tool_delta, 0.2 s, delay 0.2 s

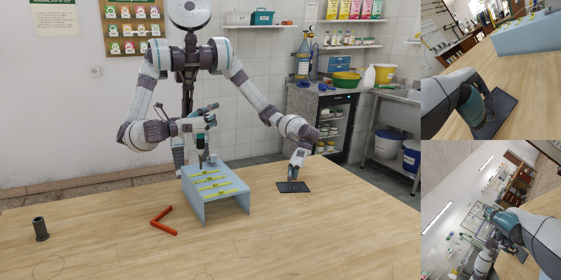R 6 342 1138, 61 -3 79, 79 -1 -61, 0, tips 86 117 98, 32 52 87, 7 52 86. L 393 711 1243, -14 99 0, 40 6 91, 0, tips 24 -49 133, 28 -65 135, 9 -55 81. Base. Camera 752, 0 37 93, 100 1 0

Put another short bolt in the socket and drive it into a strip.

R508532551500499500500t498501500i501502494m500502493 L519483466505531489500t500498499i500502499m500500500 B500500500
